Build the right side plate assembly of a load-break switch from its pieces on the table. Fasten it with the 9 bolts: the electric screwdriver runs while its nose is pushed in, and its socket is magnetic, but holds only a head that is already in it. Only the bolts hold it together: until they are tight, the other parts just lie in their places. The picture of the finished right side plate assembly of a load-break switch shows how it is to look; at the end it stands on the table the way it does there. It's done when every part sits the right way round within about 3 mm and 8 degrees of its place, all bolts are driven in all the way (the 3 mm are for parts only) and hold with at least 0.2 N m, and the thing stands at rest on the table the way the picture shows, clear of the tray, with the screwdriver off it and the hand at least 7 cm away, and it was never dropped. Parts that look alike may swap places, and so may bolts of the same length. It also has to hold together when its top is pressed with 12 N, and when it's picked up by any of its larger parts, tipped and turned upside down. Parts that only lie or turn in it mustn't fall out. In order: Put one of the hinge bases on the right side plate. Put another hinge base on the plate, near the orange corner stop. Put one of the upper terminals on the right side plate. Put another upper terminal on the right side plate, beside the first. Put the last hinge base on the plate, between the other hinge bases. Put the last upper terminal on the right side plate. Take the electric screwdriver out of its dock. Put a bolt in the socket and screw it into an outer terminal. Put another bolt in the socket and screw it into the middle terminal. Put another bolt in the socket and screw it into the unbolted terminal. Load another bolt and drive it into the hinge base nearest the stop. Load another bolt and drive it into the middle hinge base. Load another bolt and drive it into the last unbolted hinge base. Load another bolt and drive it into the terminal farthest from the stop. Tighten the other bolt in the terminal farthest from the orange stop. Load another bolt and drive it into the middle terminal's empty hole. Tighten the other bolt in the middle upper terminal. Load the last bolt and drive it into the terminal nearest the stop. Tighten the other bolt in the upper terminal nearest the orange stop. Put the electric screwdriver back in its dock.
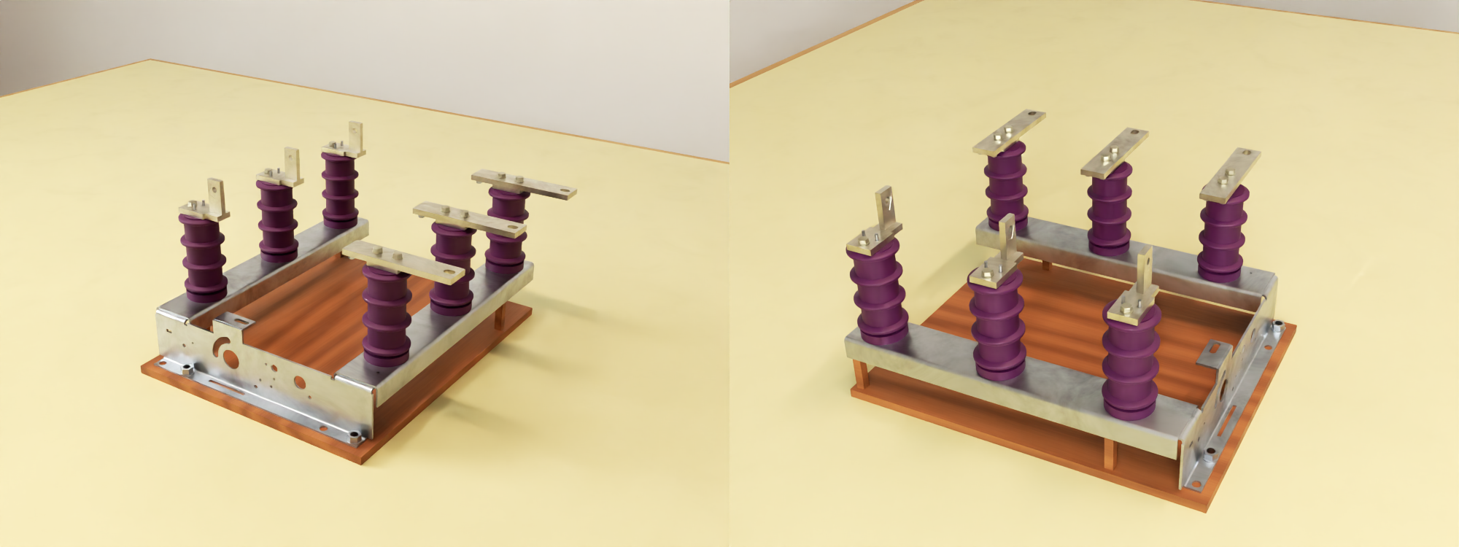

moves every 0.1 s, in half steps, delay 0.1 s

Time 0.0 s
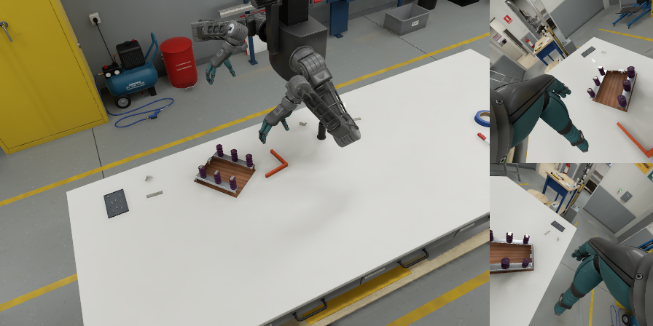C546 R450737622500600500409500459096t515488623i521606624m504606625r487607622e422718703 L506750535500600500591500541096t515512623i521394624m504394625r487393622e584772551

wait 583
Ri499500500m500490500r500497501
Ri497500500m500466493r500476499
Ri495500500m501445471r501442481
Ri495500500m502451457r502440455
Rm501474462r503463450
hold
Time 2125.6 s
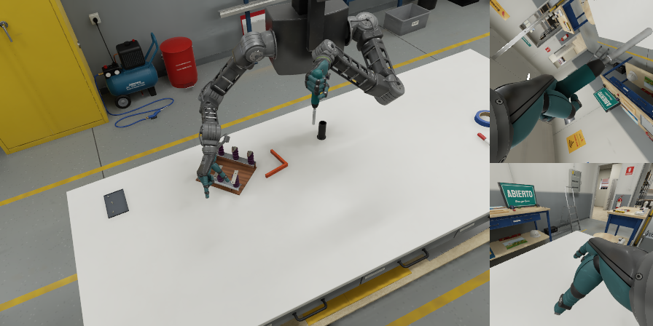C546 R444777489534584457435489425071t515488623i515606624m507543574r490540566e435758616 L550684505538504407593498538000t536437603i520464570m505465569r491468563e626732569

R404488528503526505500
R404486528503526505500e492492518
R404484528503526503500
R406486527502526501500
R406486527502526501500
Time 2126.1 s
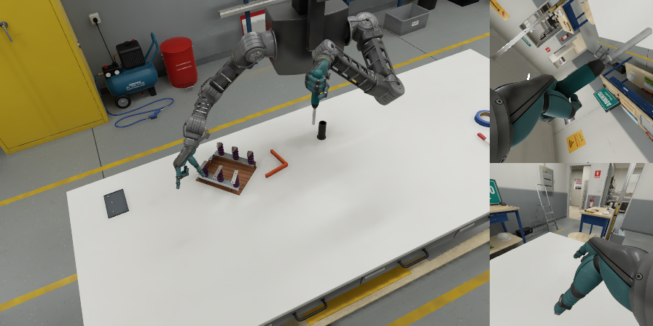C546 R417773497520586453419488443071t515488623i515606624m507543574r490540566e434757623 L550685505538504407593498538000t536437603i520464570m505465569r491468563e626732569

R403484526505526503500e490488502
R403484526504524501500 Lr499491491
R401484526504524499500
R403486526504524499500 Lm500489489
R403484526506524499500e480482486
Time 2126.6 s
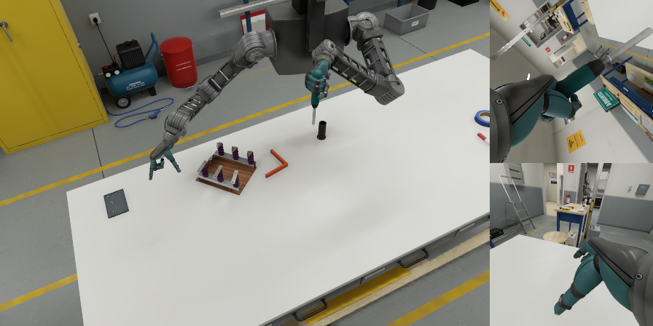C546 R390770505509587452408490463071t515488623i515606624m507543574r490540566e432755623 L550685505538504407593498538000t536437603i520464570m505465569r491468564e626732569

R401484526505524497500
R399484527505524497500
R401486526505524497500e476472477
R403486526505524495500 Lr499491490
R401484526504522493500
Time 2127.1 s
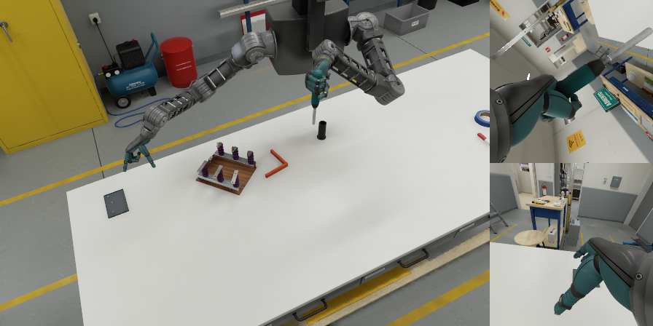C546 R362766513503590456401495484071t515488623i515606624m507543574r490540566e426749618 L550685505538504407593498538000t536437603i520464570m505465569r491468564e626732569

R401484526506522492500 Lm501489489
R401484526506522492500
R401484526506520492500e470442462
R411486524506518492500
R423488521505516495500
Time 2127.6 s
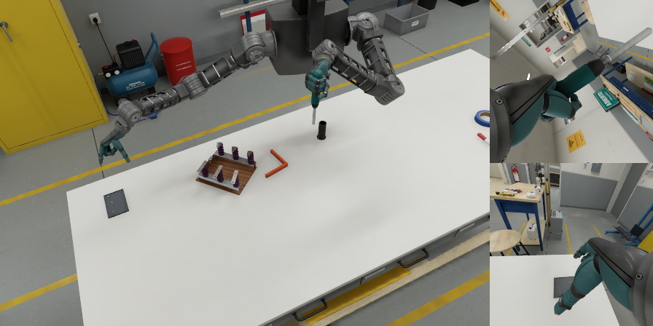C546 R336762520502592460400504503071t515488623i515606624m507543574r490540566e419737608 L550684505538504407593498538000t536437603i520464570m506465569r491468563e626732569

R444492516503512495500
R462494512503508497500 Lm500489490
R479498505502506500500
hold
R500500500 Lm499489489
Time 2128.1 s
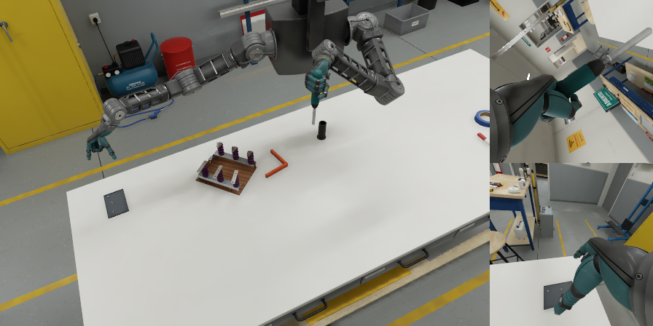C546 R324760524502592462401507512071t515488623i515606624m507543574r490540566e415726600 L550685505538504407593498538000t536437603i520464570m506465569r491468563e626732569

hold
Lr500491490
hold
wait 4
R500506500 L500504500
R500514500 L500512500r499491490
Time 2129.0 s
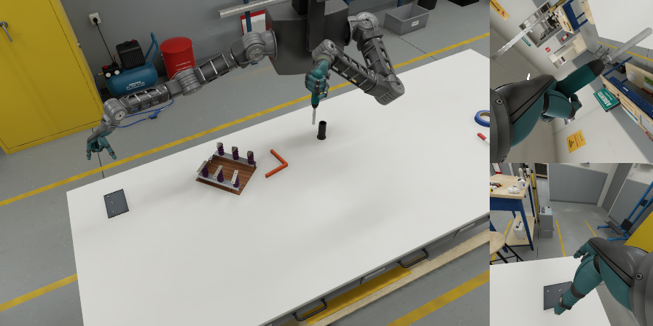C546 R324760524502592462401507512071t515488623i515606624m507543574r490540566e415726600 L550685505538504407593498538000t536437603i520464570m505465569r491468563e626732569

R500522500e498522500 L500522500e500524498
R500530500e496536501 L500530500e497536497
R500538500e496544501 L500538500m500489489e497542497
R500544498e498546500 L500542500e499546496
R500554498e500554500 L500550500e500554498
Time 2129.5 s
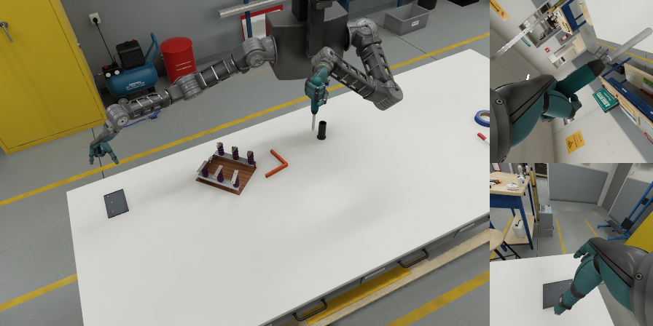C546 R324769524502592462401507512071t515488623i515606624m507543574r490540566e415733601 L550693506538504407593498538000t536437603i520464570m505465569r491468563e626739569

R500560500e498562500 L500558500e500560498
R500564500e498568500 L500564500e499566496
R500568498e494574501 L500570500e501572494
R500572498e493580504 L500572500e500576490
R500574500e489586505 L502572500e498580484
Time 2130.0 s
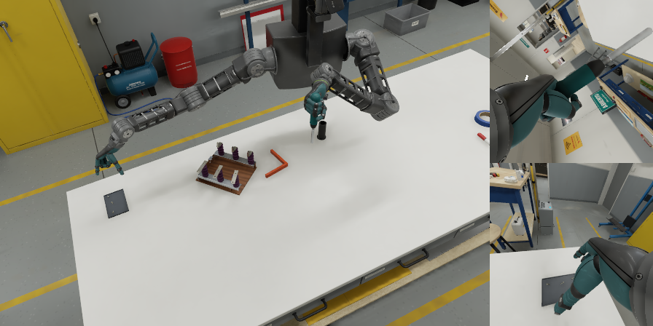C546 R324786524502592462401507512071t515488623i515606624m507543574r490540566e417748600 L550711506538504407593498538000t536437603i520464570m505465569r491468563e626755571

R500574498e485592508 L501574498e499582478
R498574499e482596509 L500574498e499584471
R498572499e478598510 L500570500e498584466
R497568497e474600513 L500566500e499584461
R497562497e470600513 L502564500e497582455
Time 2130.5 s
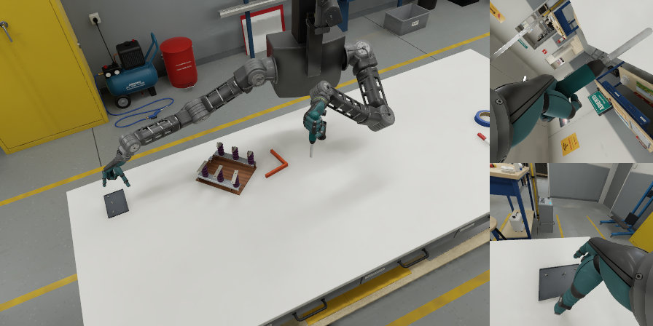C546 R325807524501592461401506512071t515488623i515606624m507543574r490540566e419766599 L550730505538504408592498538000t536437603i520464570m505465569r491468563e626774575

R497558497e466600514 L502560500e498580451
R495552497e465598515 L500552500e497576447
R495544495e463592515 L500542500e496570443
R495536495e463584515 L500536500e496562443
R495526495e463576515 L502526500m501489490e497554445
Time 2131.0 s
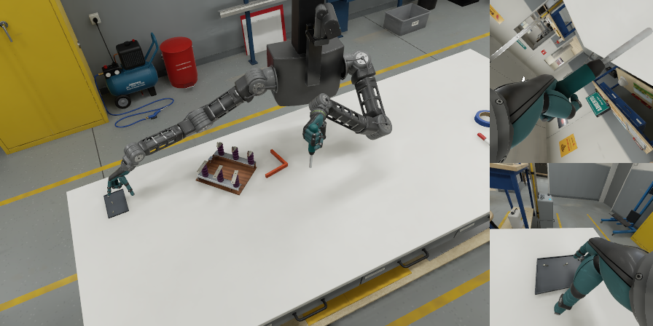C546 R325821524501592461401506512071t515488623i515606624m507543574r490540566e420780599 L550745505538504408592497538000t536437603i520464570m505465569r491468563e626788576

R497518497e465564515 L502518500e497544447
R497508497e466550514 L500510500e496530451
Re470536513 L500502500e498520457
Re476526510 Lm500489489e498514466
Re481518507 Le500508473
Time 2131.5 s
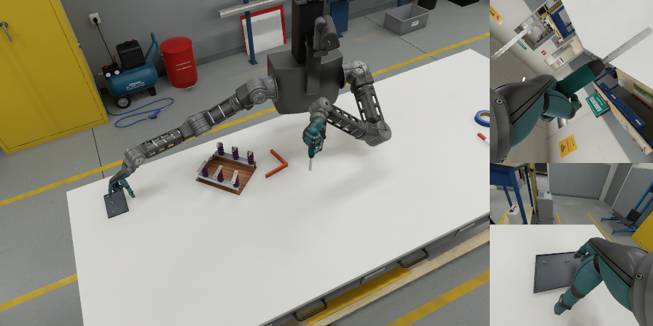C546 R324824524501592462401506512071t515488623i515606624m507543574r490540566e417788600 L550749505538504407593498538000t536437603i520464570m506465569r491468563e626795572

hold
hold
Lm499489489
hold
hold
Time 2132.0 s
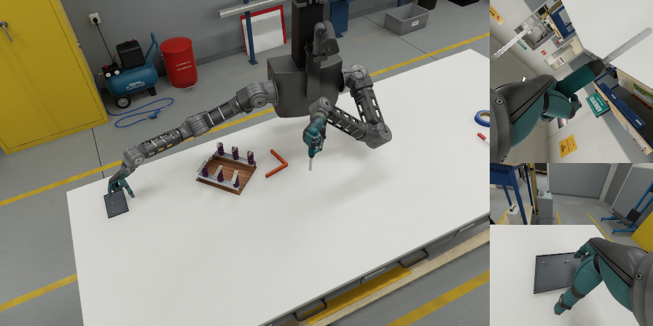C546 R324824524502592462401507512071t515488623i515606624m507543574r490540566e416789600 L550748505538504407593498538000t536437603i520464570m505465569r491468563e626795570

hold
hold
hold
hold
hold
hold
hold
hold
hold
hold
hold
hold
Li502492488m500489490
hold
hold
hold
hold
hold
hold
Li501492487m500489489
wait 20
Li501491487
hold
hold
hold
hold
hold
hold
hold
hold
hold
hold
hold
hold
R503502497
R510508491
R513514486
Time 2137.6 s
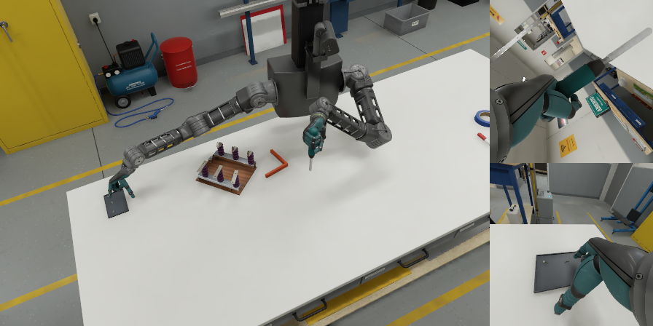C546 R325825523502592462401507512071t515488623i515606624m507543574r490540566e416790600 L550749505538504407593498538000t536437603i520464570m506465569r491468563e626795570

R515518486500498500500
R512518489
R507516494
R501510498
hold
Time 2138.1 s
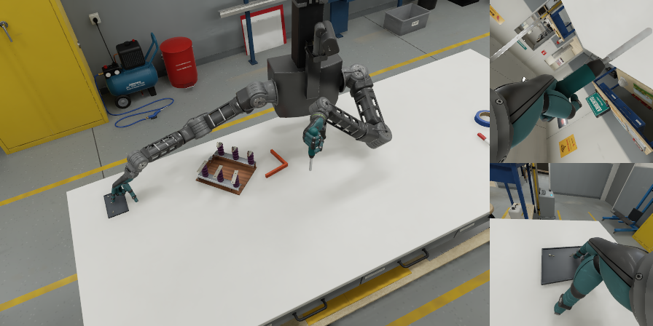C546 R328829521502593462401507511071t515488623i515606624m507543574r490540566e417792600 L550749505538504407593498538000t536437603i520464570m506465569r491468563e626795570

R498502499
R495502497
R493502496
R492502494
R492502494
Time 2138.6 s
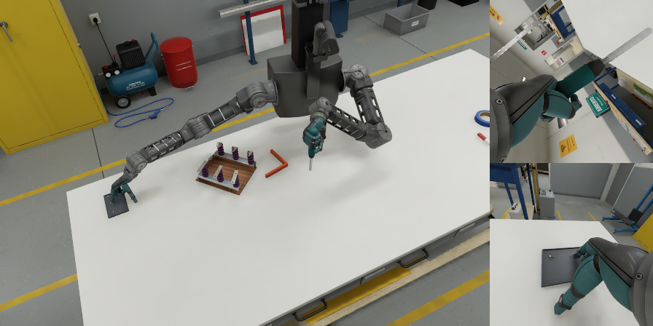C546 R326829520502592462401507511071t515488623i515606624m507543574r490540566e417791599 L550749505538504407593498538000t536437603i520464570m506465569r491468563e626795570

R492502494
R492502494 Li501492487
R494502493
R496502493
R496502491
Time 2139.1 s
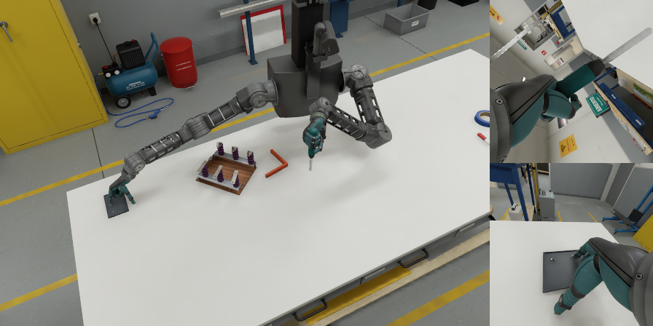C546 R324829518502593462401507511071t515488623i515606624m507543574r490540566e416788596 L550749505538504407593498538000t536437603i520464570m506465569r491468563e626795570

R496502491
R498502490
R500502490i501499500
R500502492
R500502492
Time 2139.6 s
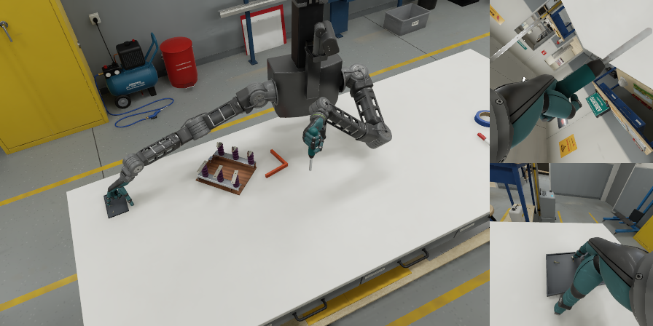C546 R323829516502593462401507511072t515488623i515607623m507543574r490540566e417786592 L550749505538504407593498538000t536437603i520464570m506465569r491468563e626795570

R501502489i500498501
R503502489
R504502491i500497501
R504502491i500496501
R504502493i500495501
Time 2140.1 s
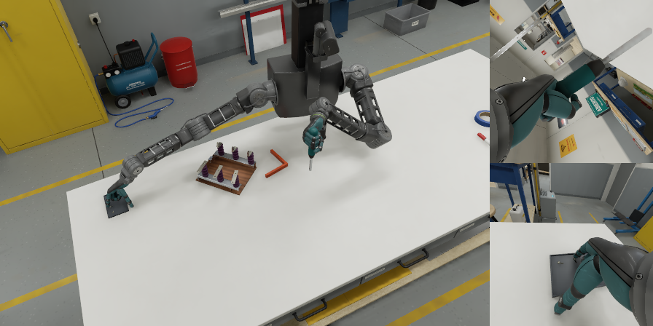C546 R324829513502593462401506511072t515488623i515607623m507543574r490540566e417784589 L550749505538504407593498538000t536437603i520464570m506465569r491468563e626795570

R505502495i500494502
R505502497i500494502
R507504496i500493502
R507504494i500493502
Ri500492502
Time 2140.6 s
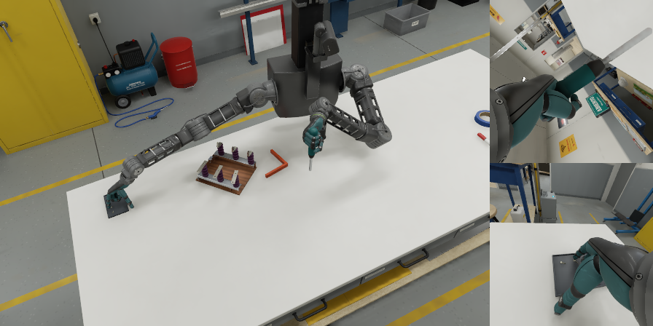C546 R324829512502593462401506511070t515488623i516603624m507543574r490540566e417784588 L550749505538504407593498538000t536437603i520464570m506465569r491468563e626795570

R507504496
R507504496i500493502 Lr500491489
R507504496501500498500i500493501
R507504496
R508506498 Lr499491490
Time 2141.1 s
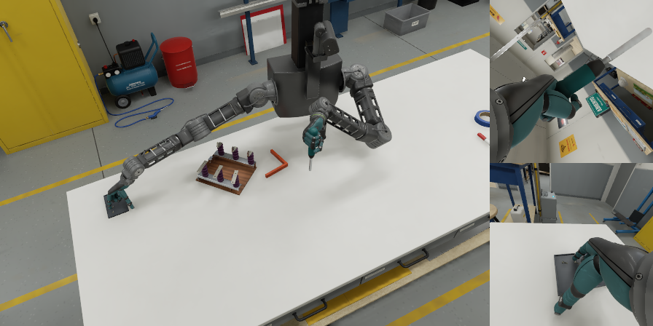C546 R325829511501593463401506511068t515488623i516598626m507543574r490540566e418784588 L550749505538504407593498538000t536437603i520464570m506465569r491468563e626795570

R508506498i499496501
R506502499
R504494501i499495501
R502482501
R493476506499502502500t500511501i500490498
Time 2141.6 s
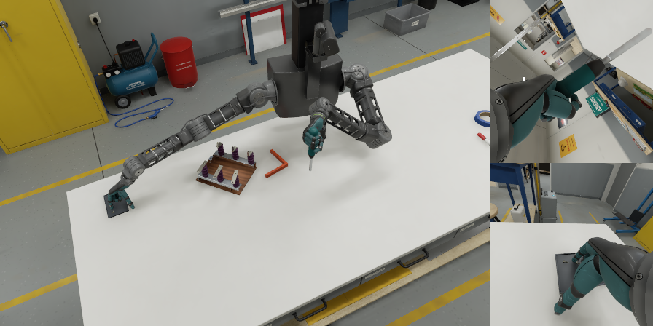C546 R326828511502593463401507511065t515488623i515594626m507543574r490540566e418784588 L550749505538504407593498538000t536437603i520464570m506465569r491468563e626795570

R482480511499506506500i500492493
R472492519500510510500t500513500i500492488
R465502523499514515500t500510495i501492483
R467506525501514514500t500512489i501491488
R474506519501510512500t500512484i501491494
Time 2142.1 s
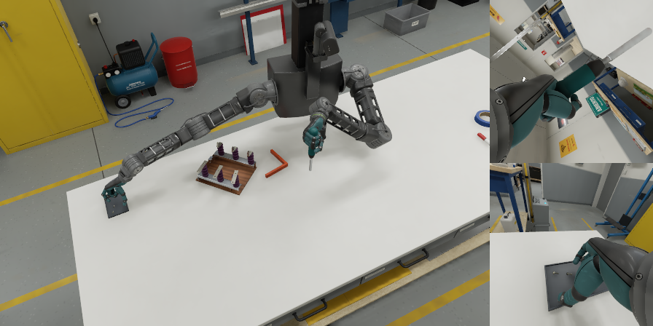C546 R319825515491592463402498519040t515506622i516578611m507543574r490540566e417783589 L550749505538504407593498538000t536437603i520464570m506465569r491468563e626795570

R482504511500506508500t501511487i501491499
Rt501511492i501488500
Rt501509497i501489500
R500500500t501511499i501495500
Ri501496500 Lr499491491
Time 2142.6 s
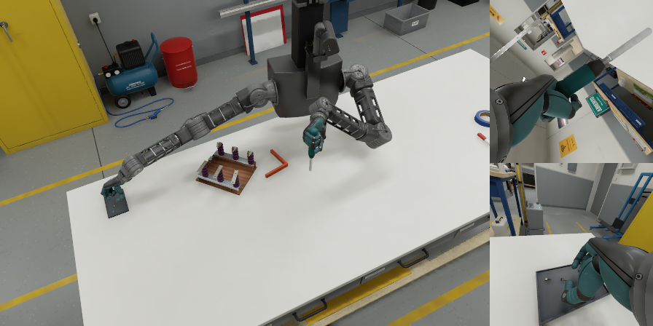C546 R316826517485592464403493523015t517523606i518562608m507543574r490540566e417783589 L550749505538504407593498538000t536437603i520464570m506465569r491468563e626795570

Rt500507500i500498500
Rt500503500
Rt500500499i501495498m500500499r500500499
Rt501505496i502491495m500500497r500500497
Rt501508495i502490494m500500497
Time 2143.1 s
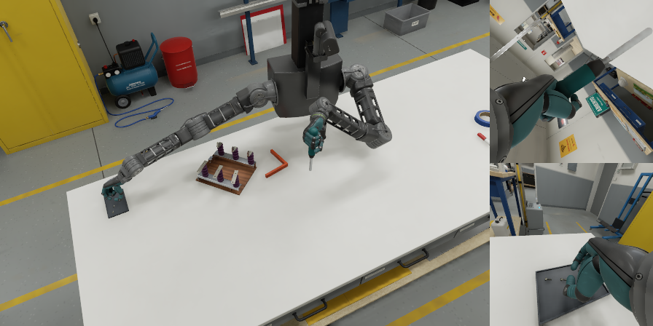C546 R316826518485592464403493523005t517531606i519558607m507543573r490540566e417783589 L550749505538504407593498538000t536437603i520464570m506465569r491468563e626795570

Rt501507497i501495497m500500497r500500497
Rt500499502i498508504m500500502r500500502
Rt499496504
hold
Rm499501502
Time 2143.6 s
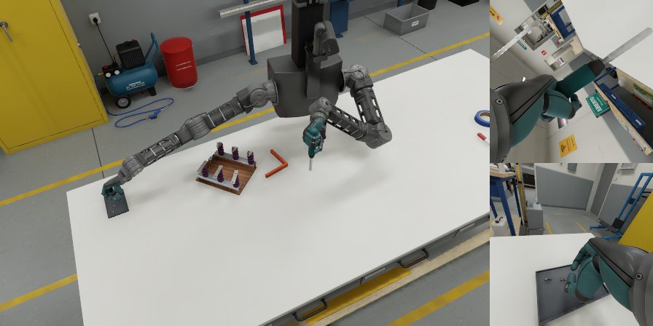C546 R316826518485592464403493523002t518535605i518559607m507543573r490540565e417783589 L550749505538504407593498538000t536437603i520464570m506465569r491468563e626795570

Rt500500501
hold
hold
hold
hold
hold
hold
hold
hold
hold
hold
hold
Lm499489490
hold
Li501491488
hold
hold
hold
Lm500489489
Lr500491490
hold
hold
Lm500489489
hold
Li502492487
hold
Lr499491490
hold
hold
Lm500489489
hold
Li501492487
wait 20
Li501492487
hold
hold
hold
hold
hold
hold
hold
hold
hold
hold
hold
hold
hold
hold
hold
hold
hold
hold
hold
Lr499491489
hold
hold
Lr499491490
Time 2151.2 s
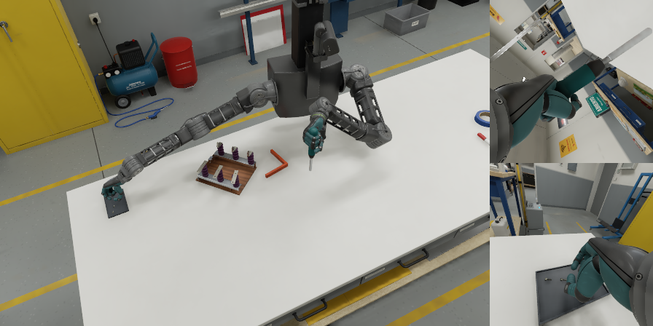C546 R316826518485592464403493523003t517534607i518560608m506544574r490540566e417783589 L550749505538504407593498538000t536437603i520464570m506465569r491468563e626795570

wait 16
Lr499491491
hold
hold
hold
Lm500489490
hold
R500504498500498500500
R499512494498494500500
R498522490496490501500 Lr500491490
R498528490496486501500
R498528492498486500500
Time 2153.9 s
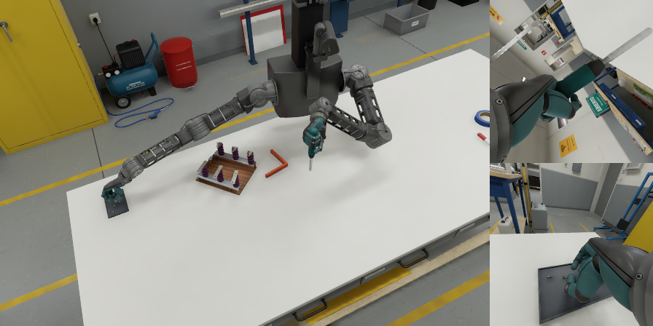C546 R315829516487591462402493518003t517534607i518560608m506544574r490540566e417784589 L550749505538504407593498538000t536437603i520464570m506465569r491468563e626795570

R496524493498490500500
R497516495498494500500
R499510496
hold
R502508501t500499500
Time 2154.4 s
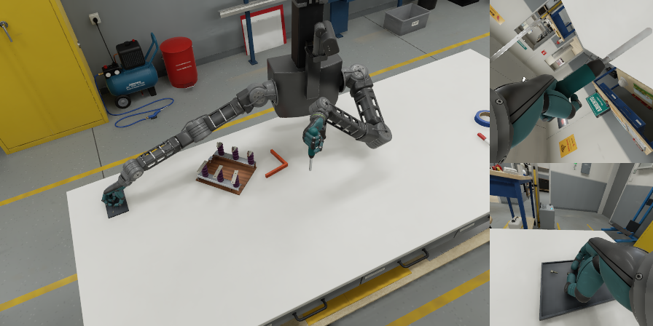C546 R315833515489591459401493511003t517535606i518560608m506544574r490540566e418784586 L550749505538504407593498538000t536437603i520464570m506465569r491468563e626795570

hold
Lr499491490
Rt499498501
Rt499498502
hold
hold
Rt499498502
hold
Rt499497503
hold
Lm499489489
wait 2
Rt498497502 Lm500489489
Rt498498502i500499500
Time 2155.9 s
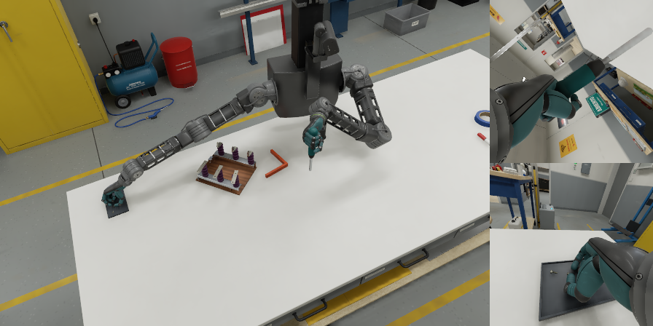C546 R315833515489591459401493511003t518534606i518560608m506544574r490540566e418784586 L550749505538504407593498538000t536437603i520464570m505465569r491468563e626795570

Rt499503500i500495500
Rt500504500
Ri500495500
Ri501495500
Ri501495500
Rt500501501
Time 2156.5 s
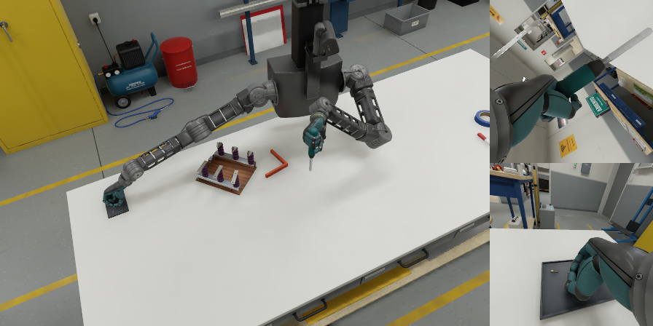C546 R315834515489591459401493511000t518538606i519554608m506544574r490540566e418784586 L550749505538504407593498538000t536437603i520464570m505465569r491468563e626795570

Rt499499500i500498499
R500508502t499501499i500497498m500500497r500500498
Ri500496498r500500497
Rt500502500m500500497
Rm500500497r500500497
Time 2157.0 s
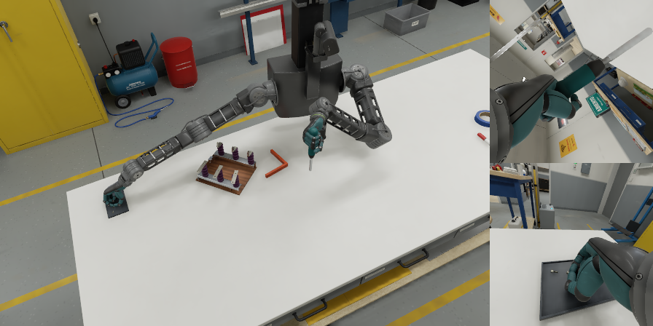C546 R315834515489591459401493511000t518538605i519551608m506544572r490540563e419784585 L550749505538504407593498538000t536437603i520464570m505465569r491468563e626795570

Rm500500497r500500497
Rm500500497
Rm500500497r500501498
hold
hold
Lm501489489
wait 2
Re507510494
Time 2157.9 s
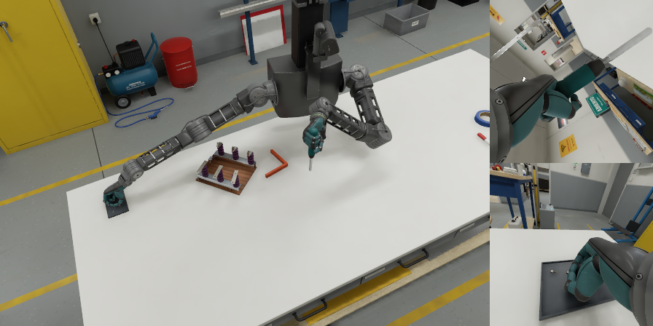C546 R315834515489591459401493511000t518538605i519551608m506544567r490541559e419784585 L550749505538504407593498538000t536437603i520464570m506465569r491468563e626795570

hold
hold
Lm499489489
hold
R502506501
R504504499
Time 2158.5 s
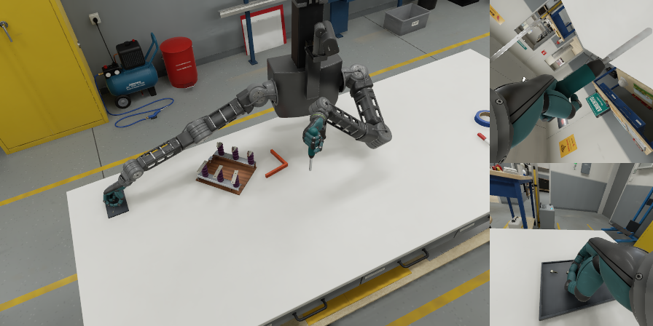C546 R315834515489591459401493511000t518538605i519551608m506544567r490541559e419785585 L550749505538504407593498538000t536437603i520464570m505465569r491468563e626795570

R504500499
R502494500i501497498
R500488500
R500480500t500503499
R500476500 Lm500489490
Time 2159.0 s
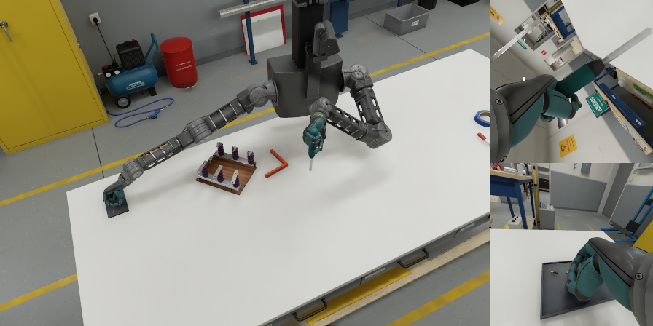C546 R315832515490591460401493511000t518538606i520551608m506544566r490541559e419785585 L550749505538504407593498538000t536437603i520464570m505465569r491468563e626795570

R498476500
R500482500
R500488500
hold
R500498500
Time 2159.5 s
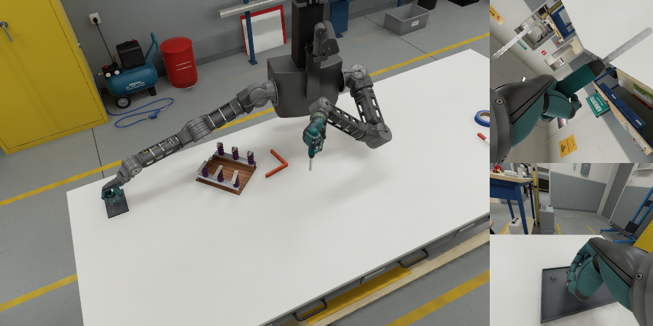C546 R315827515489591460401493511000t518538606i520551608m506544566r490541559e418784587 L550749505538504407593498538000t536437603i520464570m505465569r491468563e626795570

hold
hold
hold
Rt500503498
hold
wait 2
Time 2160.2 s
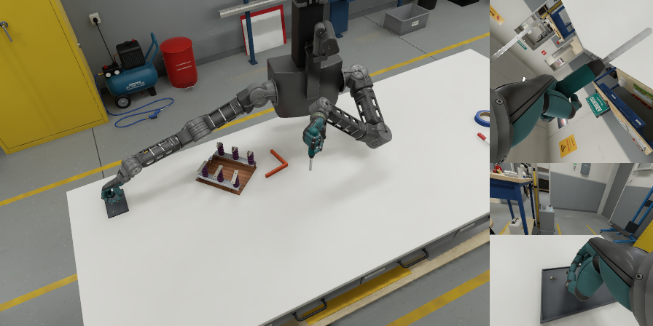C546 R315827515489591460401493511000t518538606i520551608m506544566r490541559e418784587 L550749505538504407593498538000t536437603i520464570m505465569r491468563e626795570

Lm500489489
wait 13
Li501491488
Ri500498499
hold
hold
hold
hold
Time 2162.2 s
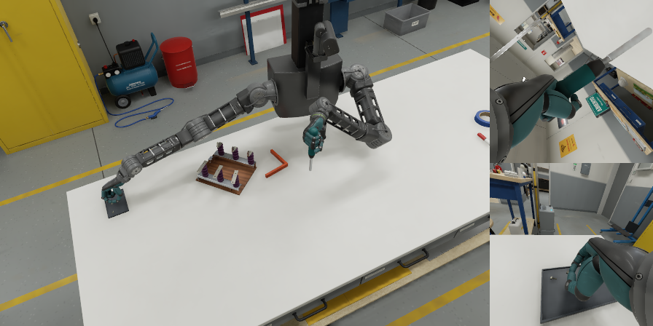C546 R315827515489591460401493511000t518538606i519551608m506544566r490541559e418784587 L550749505538504407593498538000t536437603i520464570m505465569r491468563e626795570

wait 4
R500494500 L500494500
R500486500e500486500 L500484500e500486500
R500476498e500472500 L500474500e500474502
R500466498e500464500 L500466498i501492487e502466501
R500460500e500460500 L500460498e500460500
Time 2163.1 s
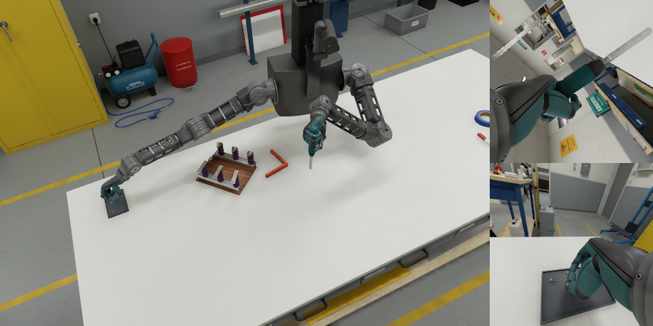C546 R315824515489591460401493511000t518538606i519551608m506544566r490541559e418781587 L550745506538504407593498538000t536437603i520464570m505465569r491468563e626792570

R500452500e500450500 L500450500e500450500
R500446500e500444500 L500442500e500444500
R500438500e502436500 L500436500e500438502
R500432500e504430499 L500432500e501432504
R500428500e506424499 L500430500e500428508
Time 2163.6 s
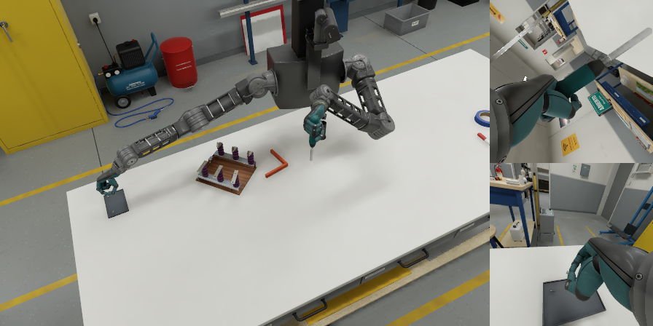C546 R315810515490591460401494511000t518538606i519551608m506544566r490541559e417768587 L550731506538503407593498538000t536437603i520464570m505465569r491468563e626779569

R502428500e507418496 L500426498e499424513
R502424501t501504498e511414495 L498426499e500420516
R502424501e515414494 L500424500e499420521
R505426503e518414491 L500426500e500422525
R505430503e520416491 L500428500e499424529
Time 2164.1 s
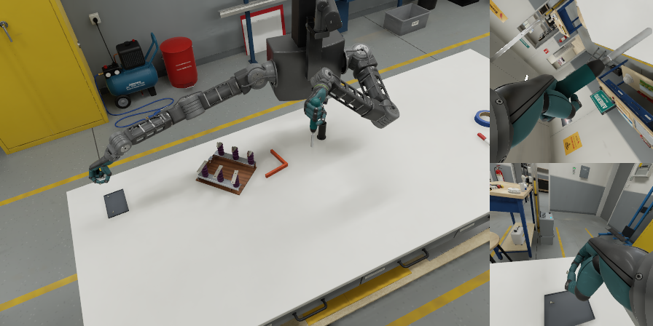C546 R314790514490591461401494511000t518539606i519551608m506544566r490541559e415749588 L550712505538504407593498537000t536437603i520464570m505465569r491468563e626759566

R505434503e524418488 L500432500e498426533
R505440503e526424487 L500436500e498432535
R505444505e528430487 L500442498e497438538
R505452505e529438485 L500452498e497446540
R505460505e531446484 L500460500e498454542
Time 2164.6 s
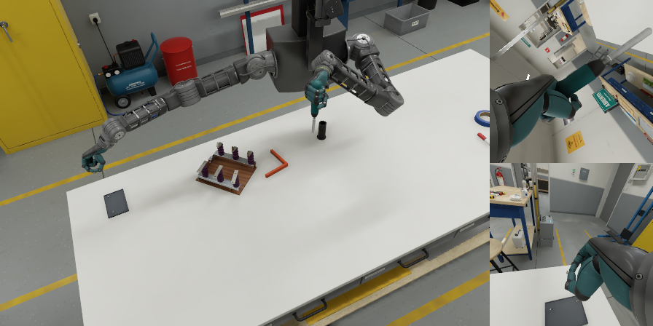C546 R314772514491592461401495511000t518539606i519551608m506544566r490541559e414731589 L550694505537504407593498537000t536437603i520464570m505465569r491468563e626741564

R505470503e531454484 L500468500e498462542
R505478505e529464485 L498476500e497470540
R505488503e528474487 L498484500e499480537
R505496503e526482487 L500494500e498490535
R505500503e522486490 Le499494531
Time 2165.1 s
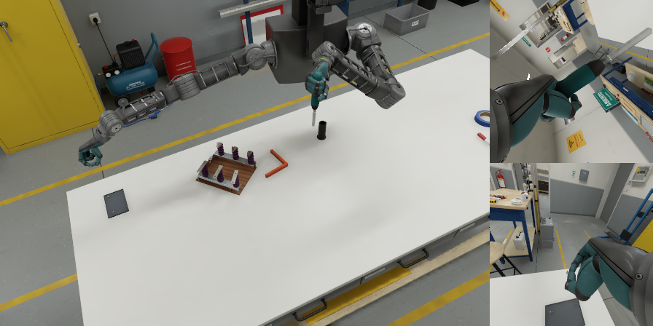C546 R314765514491591461401495511000t518539606i519551608m506544566r490541559e415723588 L550686505537504407593498537000t536437603i520464570m505465569r491468563e626734566

Re517488494 Le500496525
Re511490495
hold
hold
hold
